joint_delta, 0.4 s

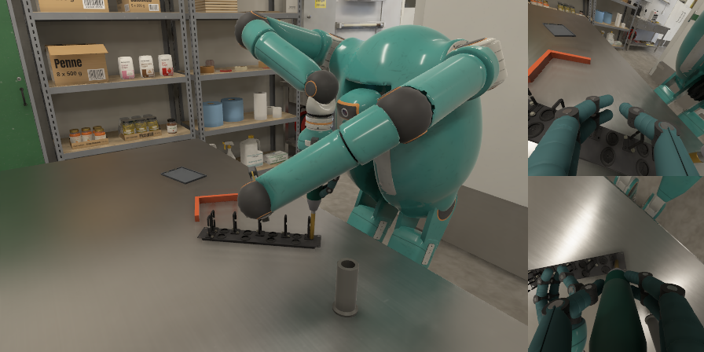R joints 118 22 -96 99 -79 68 148, 358 82 905, 2 -3 -100, -64 77 -4, 25, tips 0 -22 145, 12 19 146, -12 22 146. L joints 91 35 -105 62 -9 70 166, 436 -9 846, -53 -71 -47, -85 48 22, 8, tips 0 13 146, 12 -12 147, -12 -11 146. Torso joints 462. Base. Camera 889 732 1259, -48 -80 -36, -85 52 -2

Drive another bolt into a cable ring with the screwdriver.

R504503503502505505499485t500526489i500483494m500475490 L498496499492499502500506t500500500i500500500m500487504 B500500500
